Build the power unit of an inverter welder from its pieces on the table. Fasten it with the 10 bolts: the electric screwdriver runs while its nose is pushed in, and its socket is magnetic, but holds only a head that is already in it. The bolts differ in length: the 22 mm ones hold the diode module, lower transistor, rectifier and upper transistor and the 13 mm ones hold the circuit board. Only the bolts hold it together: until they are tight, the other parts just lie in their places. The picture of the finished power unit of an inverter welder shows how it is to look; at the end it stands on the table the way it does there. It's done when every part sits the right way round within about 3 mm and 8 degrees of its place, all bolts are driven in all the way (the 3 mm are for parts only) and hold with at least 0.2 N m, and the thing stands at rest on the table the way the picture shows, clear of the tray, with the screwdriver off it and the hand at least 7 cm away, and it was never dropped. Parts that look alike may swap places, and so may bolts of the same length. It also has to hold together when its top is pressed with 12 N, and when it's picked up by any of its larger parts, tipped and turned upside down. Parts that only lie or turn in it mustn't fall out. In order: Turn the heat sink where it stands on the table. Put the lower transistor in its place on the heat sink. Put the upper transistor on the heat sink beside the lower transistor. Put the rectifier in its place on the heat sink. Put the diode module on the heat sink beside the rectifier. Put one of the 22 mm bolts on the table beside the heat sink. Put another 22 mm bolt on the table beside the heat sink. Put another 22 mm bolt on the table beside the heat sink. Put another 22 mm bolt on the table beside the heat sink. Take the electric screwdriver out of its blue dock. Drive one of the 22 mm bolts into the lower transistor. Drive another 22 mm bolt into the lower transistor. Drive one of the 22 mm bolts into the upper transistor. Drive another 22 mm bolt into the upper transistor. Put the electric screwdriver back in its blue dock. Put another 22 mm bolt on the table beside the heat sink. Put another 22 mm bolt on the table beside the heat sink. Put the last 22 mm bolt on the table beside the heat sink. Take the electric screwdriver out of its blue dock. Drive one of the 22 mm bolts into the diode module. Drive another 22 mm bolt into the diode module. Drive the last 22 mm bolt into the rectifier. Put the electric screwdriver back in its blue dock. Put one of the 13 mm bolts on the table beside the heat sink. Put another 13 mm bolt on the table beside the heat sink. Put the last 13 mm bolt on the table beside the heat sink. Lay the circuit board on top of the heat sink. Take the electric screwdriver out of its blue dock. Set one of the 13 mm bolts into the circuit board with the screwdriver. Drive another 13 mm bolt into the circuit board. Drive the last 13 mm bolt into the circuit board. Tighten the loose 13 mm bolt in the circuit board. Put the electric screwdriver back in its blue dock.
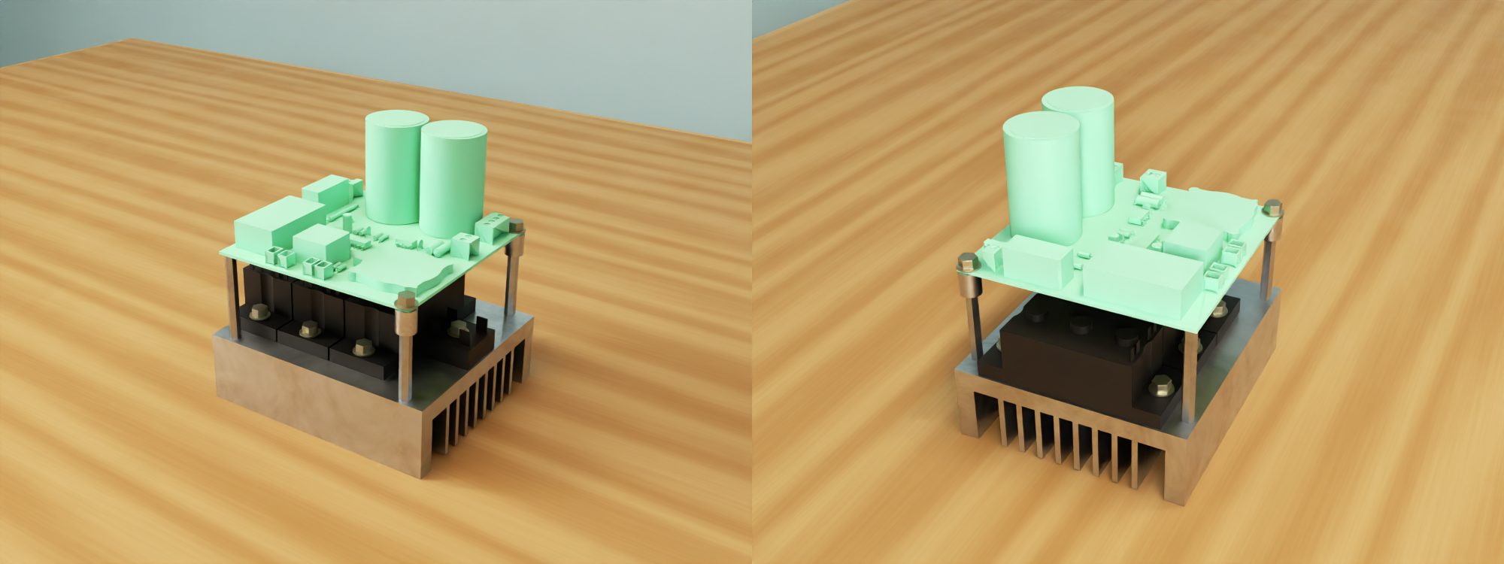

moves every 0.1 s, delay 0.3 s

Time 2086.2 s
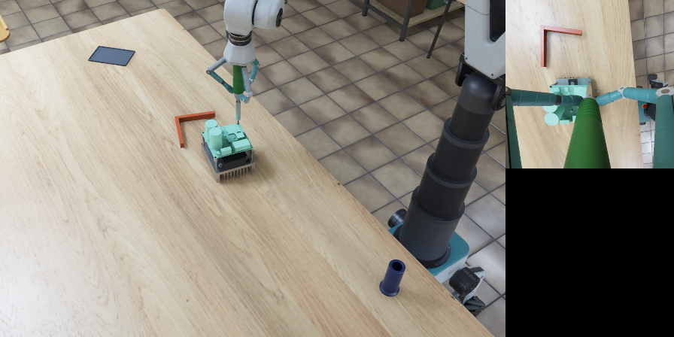C547 R491745545497600500598503481022t500483665i514509665m485510666e544647616

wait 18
Ri479489487
Rm520488486
hold
hold
Ri480489487m521488486
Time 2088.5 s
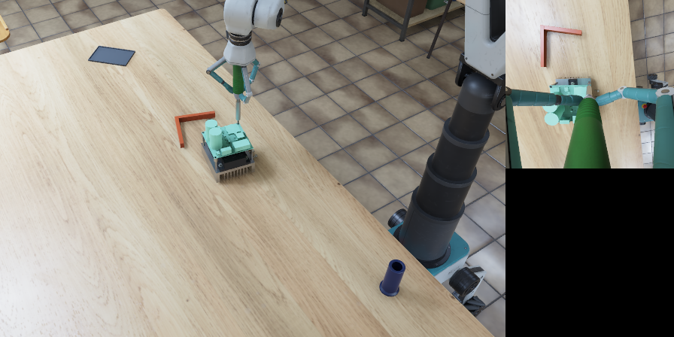C547 R491745545497600500598503481022t500482665i514509665m485510666e544647616

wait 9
Ri480488487
hold
hold
hold
hold
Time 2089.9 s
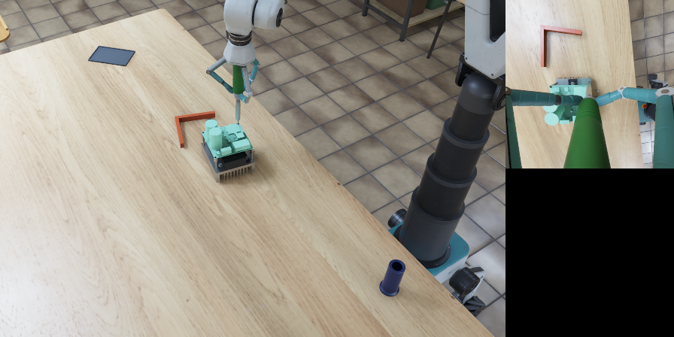C547 R491745545497600500598503481022t500482665i514509665m485509666e544647616

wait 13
Rm520487485
hold
R502499500
Rt500516490i481488488
R502500500
R501500500
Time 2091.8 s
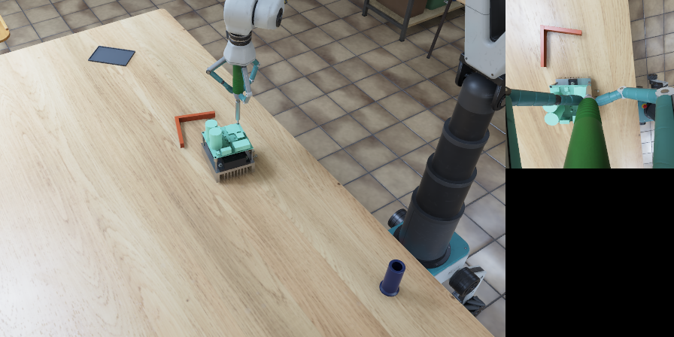C547 R491745545497600500598503481022t500482665i514508665m485509666e544647616

R501501500
R501501500
R502501500
R502501500
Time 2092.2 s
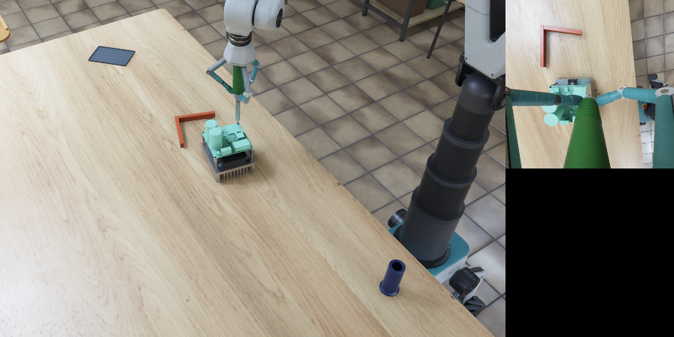C547 R491746545497600500598503481022t500482665i514508665m485509666e544647616

hold
hold
hold
hold
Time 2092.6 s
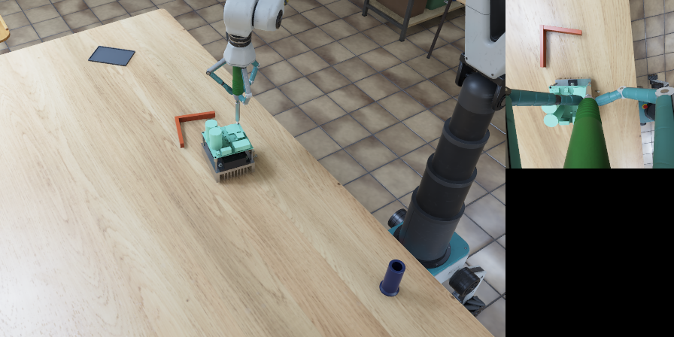C547 R491746545496600500598504481022t500482665i514508665m485509666e544648616

hold
R502500500
R502499500
R502497500
R502495500
R502494500
R502493499
hold
